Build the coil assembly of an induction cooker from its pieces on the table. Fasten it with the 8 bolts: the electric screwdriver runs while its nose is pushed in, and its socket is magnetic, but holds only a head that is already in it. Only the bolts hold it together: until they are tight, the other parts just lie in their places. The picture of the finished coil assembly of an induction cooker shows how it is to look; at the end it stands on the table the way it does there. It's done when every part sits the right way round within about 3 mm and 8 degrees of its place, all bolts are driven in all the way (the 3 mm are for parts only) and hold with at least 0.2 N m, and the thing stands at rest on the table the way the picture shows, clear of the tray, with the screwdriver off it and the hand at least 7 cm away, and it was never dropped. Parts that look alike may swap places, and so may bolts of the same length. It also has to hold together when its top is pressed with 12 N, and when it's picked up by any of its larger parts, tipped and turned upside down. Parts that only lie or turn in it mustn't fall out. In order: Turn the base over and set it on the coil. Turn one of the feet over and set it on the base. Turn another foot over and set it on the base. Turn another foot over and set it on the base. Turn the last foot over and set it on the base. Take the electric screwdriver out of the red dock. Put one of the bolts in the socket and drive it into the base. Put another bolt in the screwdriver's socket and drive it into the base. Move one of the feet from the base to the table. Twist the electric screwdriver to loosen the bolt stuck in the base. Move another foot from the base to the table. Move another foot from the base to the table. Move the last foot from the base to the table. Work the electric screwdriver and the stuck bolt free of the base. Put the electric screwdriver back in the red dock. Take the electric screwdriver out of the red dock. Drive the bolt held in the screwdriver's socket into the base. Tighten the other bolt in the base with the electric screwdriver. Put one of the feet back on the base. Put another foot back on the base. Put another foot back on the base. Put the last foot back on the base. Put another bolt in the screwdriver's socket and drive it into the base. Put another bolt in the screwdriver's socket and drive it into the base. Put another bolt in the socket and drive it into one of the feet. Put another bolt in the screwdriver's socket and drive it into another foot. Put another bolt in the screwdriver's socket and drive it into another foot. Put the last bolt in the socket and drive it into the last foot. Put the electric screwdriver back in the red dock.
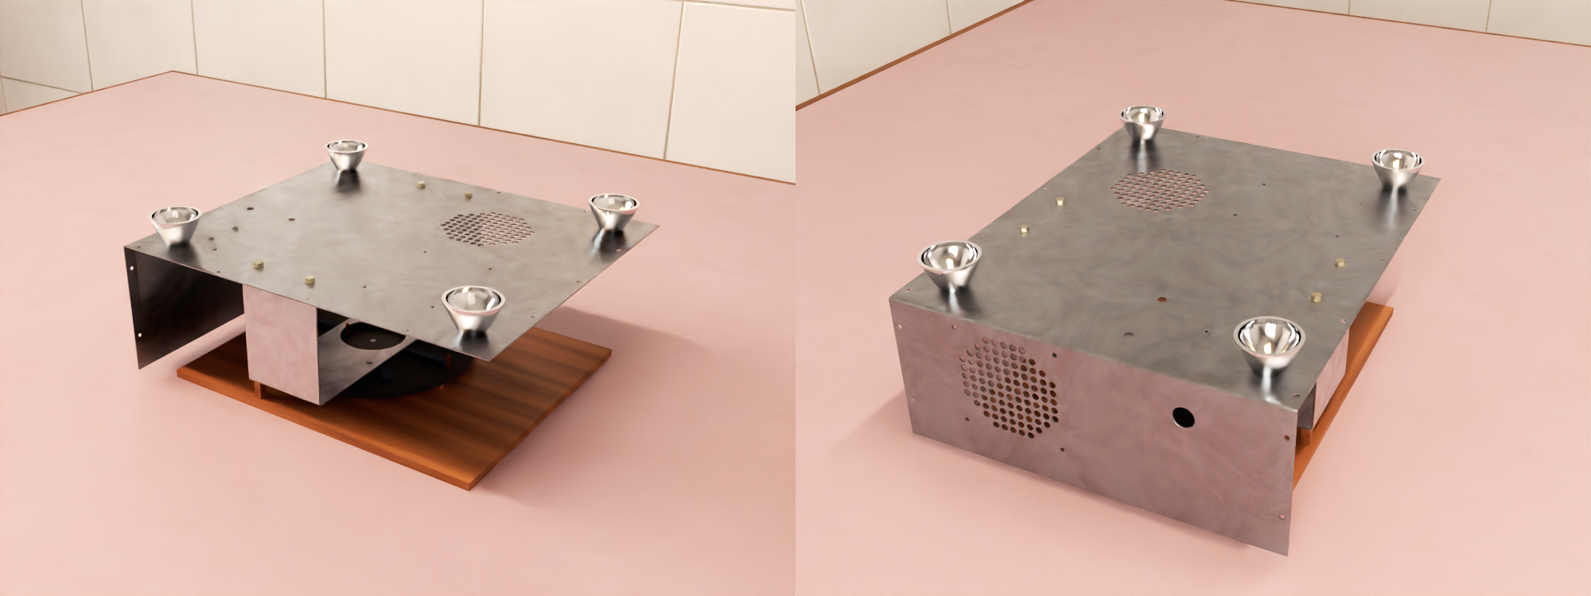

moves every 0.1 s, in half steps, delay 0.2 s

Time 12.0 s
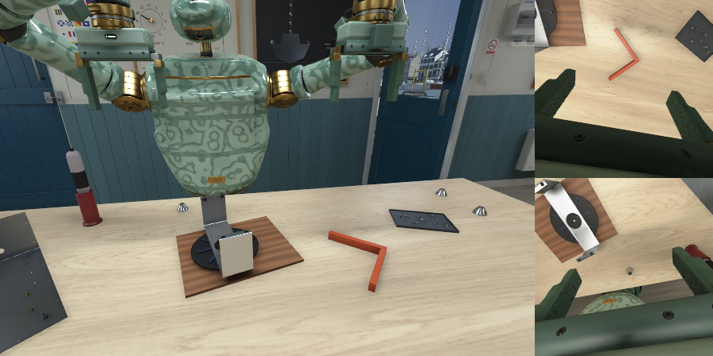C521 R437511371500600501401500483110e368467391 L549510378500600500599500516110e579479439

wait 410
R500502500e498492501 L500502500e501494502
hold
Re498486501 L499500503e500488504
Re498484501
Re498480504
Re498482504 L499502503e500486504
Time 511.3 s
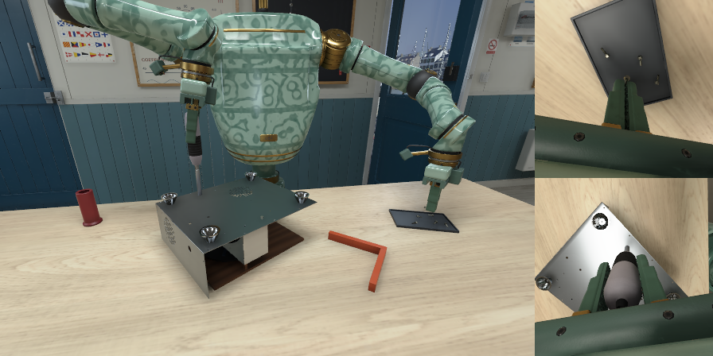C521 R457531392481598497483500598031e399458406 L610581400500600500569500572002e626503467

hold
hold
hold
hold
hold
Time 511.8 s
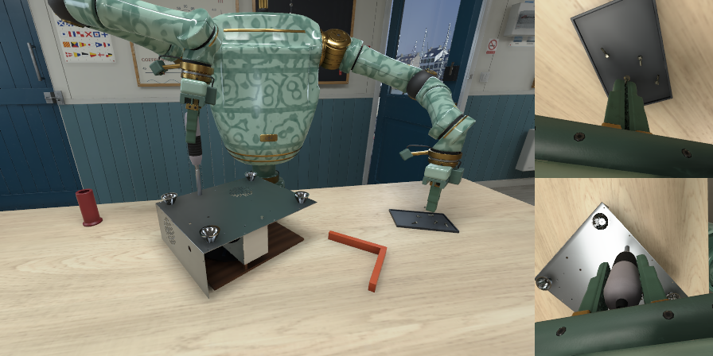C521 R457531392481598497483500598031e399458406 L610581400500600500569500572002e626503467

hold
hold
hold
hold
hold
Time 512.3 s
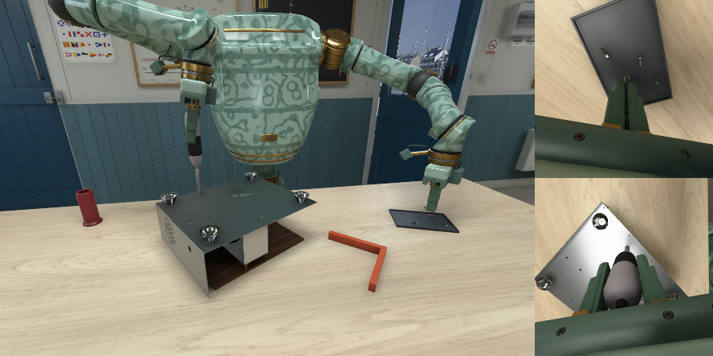C521 R457531392481598497483500598031e399458406 L610581400500600500569500572002e626503467

hold
hold
hold
hold
hold
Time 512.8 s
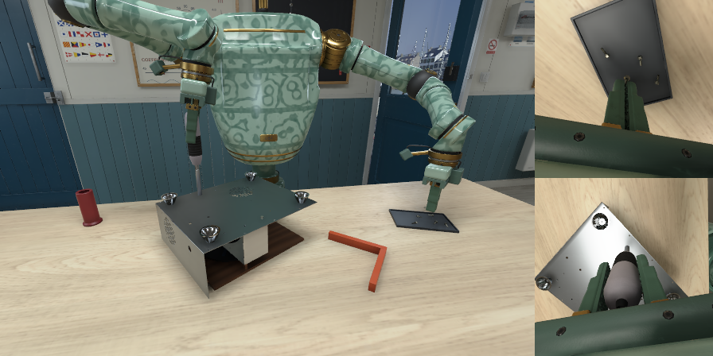C521 R457531392481598497483500598031e399458406 L610581400500600500569500572002e626503467

hold
hold
hold
hold
hold
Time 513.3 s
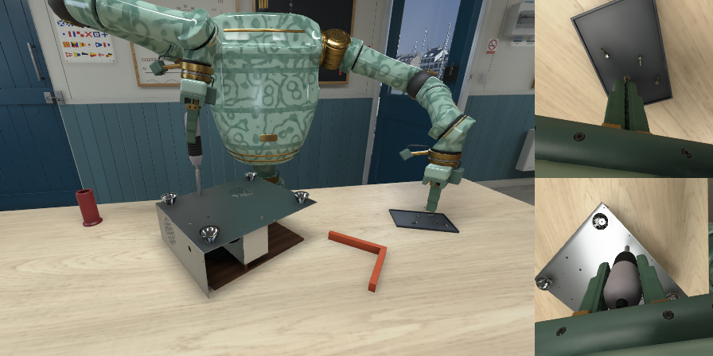C521 R457531392481598497483500598031e399458406 L610581400500600500569500572002e626503467

hold
hold
hold
hold
hold
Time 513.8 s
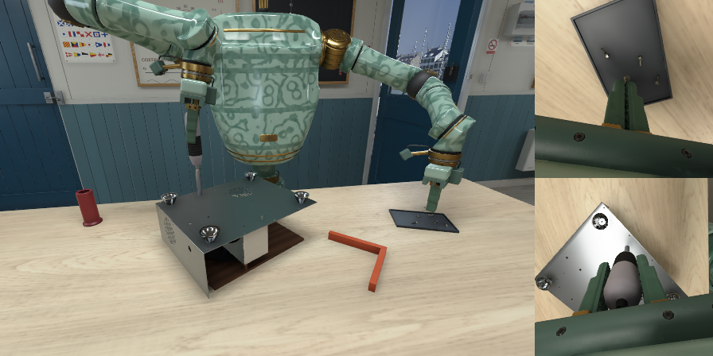C521 R457531392481598497483500598031e399458406 L610581400500600500569500572002e626503467

hold
hold
hold
hold
hold
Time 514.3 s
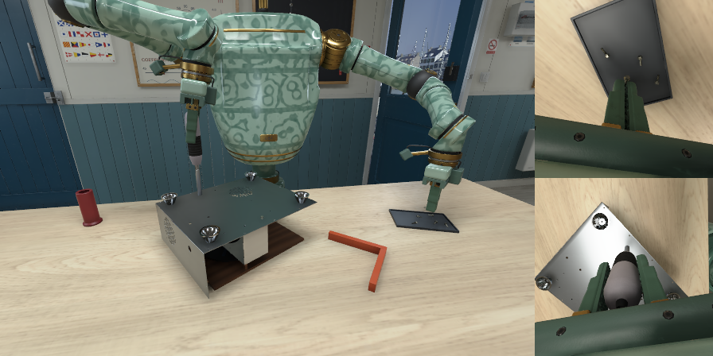C521 R457531392481598497483500598031e399458406 L610581400500600500569500572002e626503467

hold
hold
hold
hold
hold
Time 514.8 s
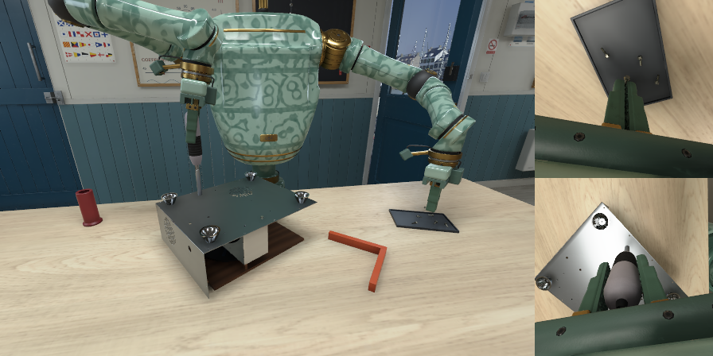C521 R457531392481598497483500598031e399458406 L610581400500600500569500572002e626503467

hold
hold
hold
hold
hold
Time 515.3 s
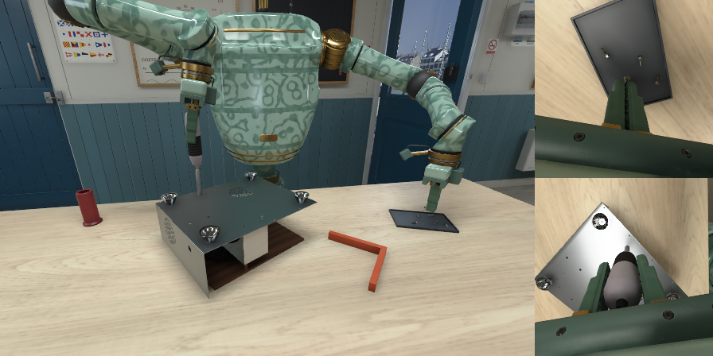C521 R457531392481598497483500598031e399458406 L610581400500600500569500572002e626503467

hold
hold
hold
hold
hold
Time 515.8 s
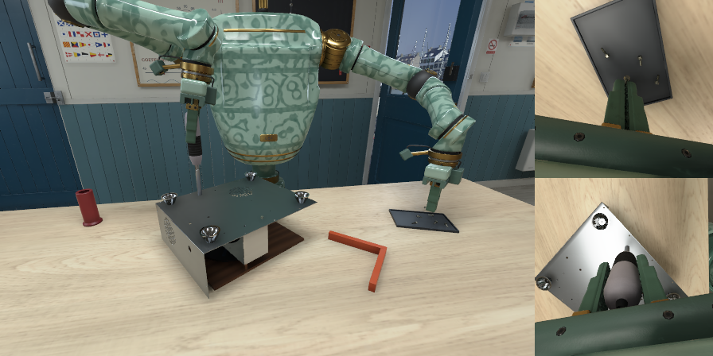C521 R457531392481598497483500598031e399458406 L610581400500600500569500572002e626503467

hold
hold
hold
hold
hold
